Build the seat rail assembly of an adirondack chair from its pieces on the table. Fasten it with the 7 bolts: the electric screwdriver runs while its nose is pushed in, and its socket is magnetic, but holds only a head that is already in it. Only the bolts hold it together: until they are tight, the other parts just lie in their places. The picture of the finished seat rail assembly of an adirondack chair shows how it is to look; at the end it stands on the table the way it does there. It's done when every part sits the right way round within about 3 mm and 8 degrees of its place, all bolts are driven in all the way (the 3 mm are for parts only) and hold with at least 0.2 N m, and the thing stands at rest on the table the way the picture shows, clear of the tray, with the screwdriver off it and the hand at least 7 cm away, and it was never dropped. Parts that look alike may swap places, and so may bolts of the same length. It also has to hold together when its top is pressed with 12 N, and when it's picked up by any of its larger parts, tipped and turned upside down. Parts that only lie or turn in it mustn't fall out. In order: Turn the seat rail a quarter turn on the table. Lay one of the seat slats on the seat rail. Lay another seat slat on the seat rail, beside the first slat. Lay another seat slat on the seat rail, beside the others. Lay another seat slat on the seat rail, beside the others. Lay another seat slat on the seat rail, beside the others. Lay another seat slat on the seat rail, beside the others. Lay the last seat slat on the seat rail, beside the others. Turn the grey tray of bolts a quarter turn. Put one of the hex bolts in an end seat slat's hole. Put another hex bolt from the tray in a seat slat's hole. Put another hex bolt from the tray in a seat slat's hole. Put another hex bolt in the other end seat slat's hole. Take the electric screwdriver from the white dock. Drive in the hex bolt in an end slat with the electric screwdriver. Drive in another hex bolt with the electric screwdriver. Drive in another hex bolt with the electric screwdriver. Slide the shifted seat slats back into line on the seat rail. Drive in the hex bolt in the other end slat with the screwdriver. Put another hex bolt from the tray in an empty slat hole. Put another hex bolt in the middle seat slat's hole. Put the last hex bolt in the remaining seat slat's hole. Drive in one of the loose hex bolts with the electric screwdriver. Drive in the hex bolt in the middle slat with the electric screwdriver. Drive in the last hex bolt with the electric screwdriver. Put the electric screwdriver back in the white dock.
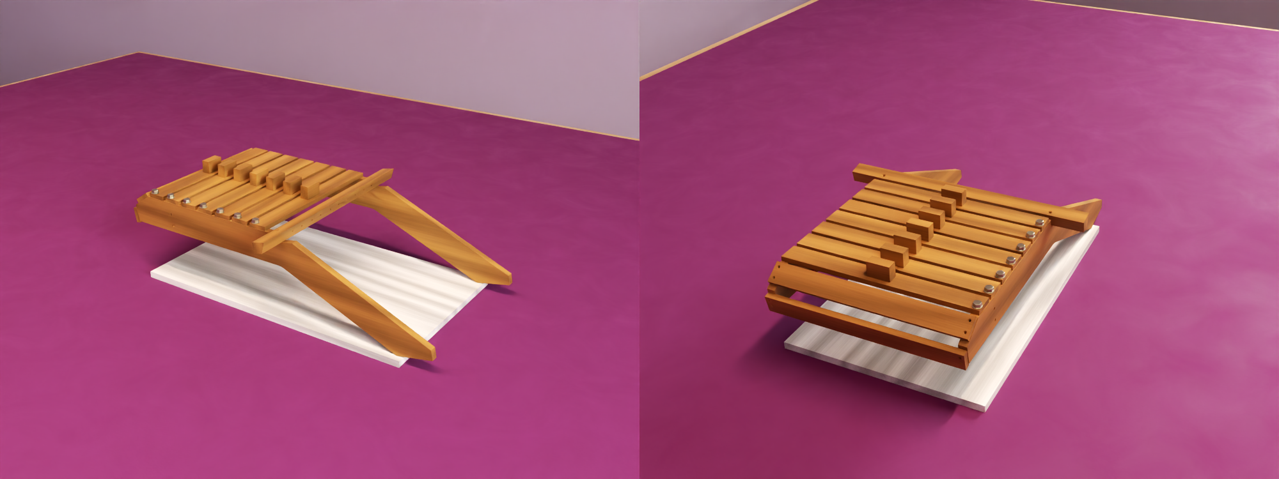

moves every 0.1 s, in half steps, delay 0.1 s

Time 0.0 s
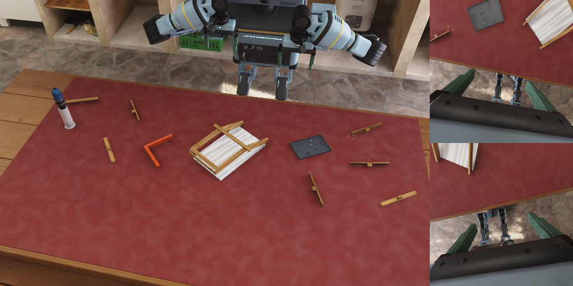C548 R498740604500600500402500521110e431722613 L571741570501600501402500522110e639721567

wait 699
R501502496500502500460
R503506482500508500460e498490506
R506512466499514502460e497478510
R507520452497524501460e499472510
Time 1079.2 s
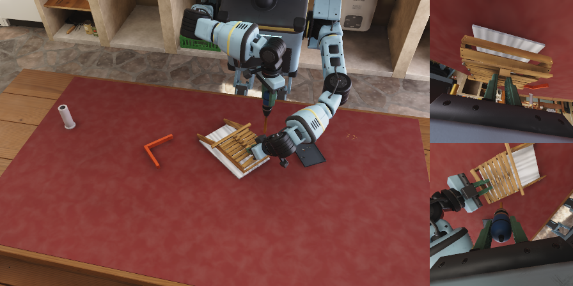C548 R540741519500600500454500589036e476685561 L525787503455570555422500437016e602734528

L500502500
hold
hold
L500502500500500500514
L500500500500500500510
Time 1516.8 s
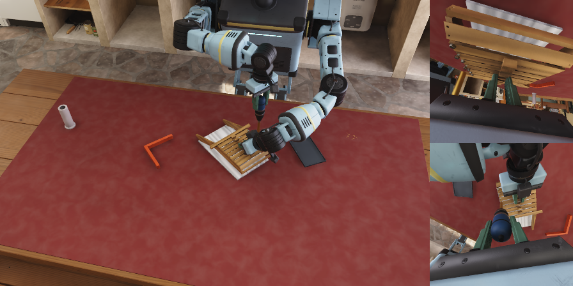C548 R534747519500600500420500440036e468694558 L518787510456570556421500439016e600736528

R500506500
R500504500
hold
R499502497
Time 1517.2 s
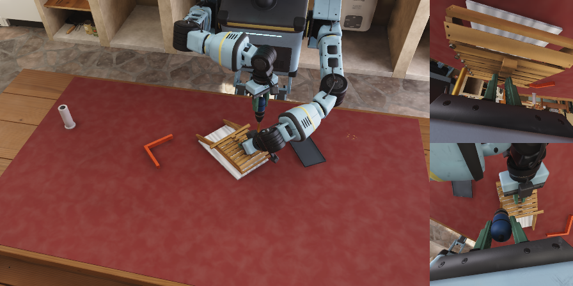C548 R534748519500600500420500440036e467695558 L518787510456570556421500439016e600736528

R498508499
R500512500
R500510500
R499508497
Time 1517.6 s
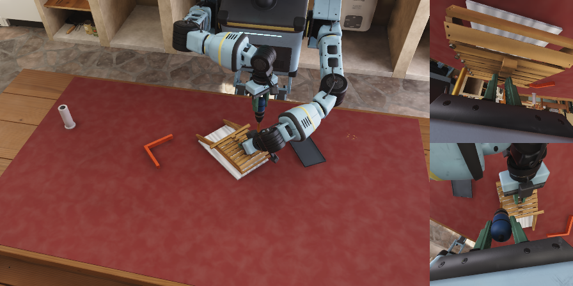C548 R534749519500600500420500440036e467695558 L518787510456570556421500439016e600736528

R498508499
hold
R501508498
R501510498
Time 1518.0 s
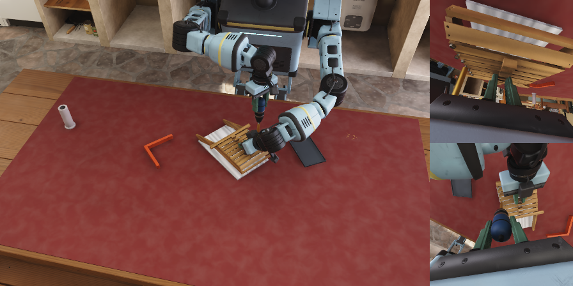C548 R533749519500600500420499439036e467695558 L518788510456570556421500439016e600736528

hold
hold
R501510498
hold
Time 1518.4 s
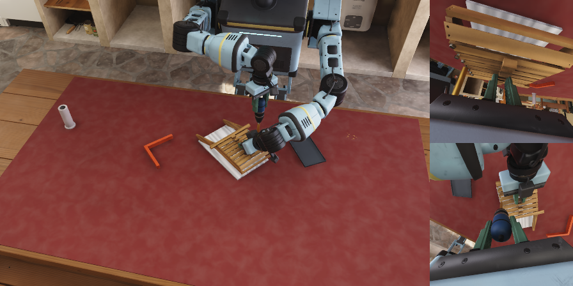C548 R533749519500600500420499440036e467695558 L518788510456570556421500439016e600736528

hold
hold
hold
hold
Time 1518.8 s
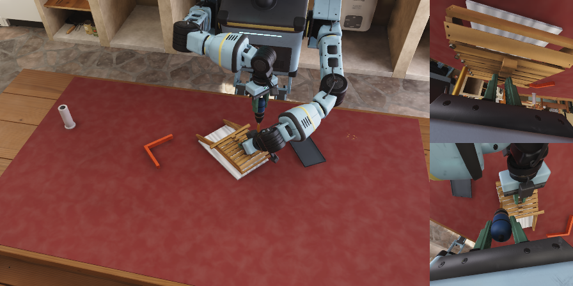C548 R533750519499600500420499440036e467695558 L518788510456570556421500439016e600736528

hold
hold
hold
hold
